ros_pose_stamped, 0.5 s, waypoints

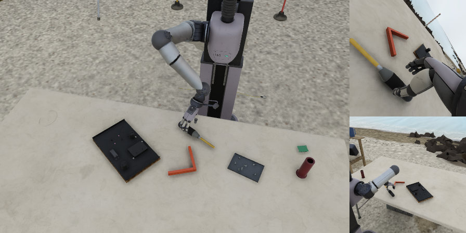R 465 -97 66, -1 0 -100, 86 -50 0, 61, tips 12 3 104, 18 76 105, 3 76 105, -10 76 102. Base. Camera 1312 24 1125, -64 -15 -76, -22 98 -1
pose: {position: {x: 0.4654, y: -0.0968, z: 0.0660}, orientation: {x: -0.867, y: -0.499, z: 0.002, w: 0.002}}
gripper: {position: 0.0606}
thumb: {thumb_x: 0.0122, thumb_y: 0.0027, thumb_z: 0.1044}
index: {index_x: 0.0181, index_y: 0.0758, index_z: 0.1054}
middle: {middle_x: 0.0035, middle_y: 0.0760, middle_z: 0.1049}
ring: {ring_x: -0.0104, ring_y: 0.0758, ring_z: 0.1023}
base: {forward: 0.0000, left: 0.0000, turn_left: 0.000}

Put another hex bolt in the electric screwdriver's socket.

pose: {position: {x: 0.4650, y: -0.0978, z: 0.0662}, orientation: {x: -0.867, y: -0.498, z: 0.002, w: 0.002}}
gripper: {position: 0.0614}
thumb: {thumb_x: 0.0123, thumb_y: 0.0026, thumb_z: 0.1043}
index: {index_x: 0.0180, index_y: 0.0760, index_z: 0.1054}
ring: {ring_x: -0.0103, ring_y: 0.0765, ring_z: 0.1023}
base: {forward: 0.0084, left: 0.0281, turn_left: 0.000}
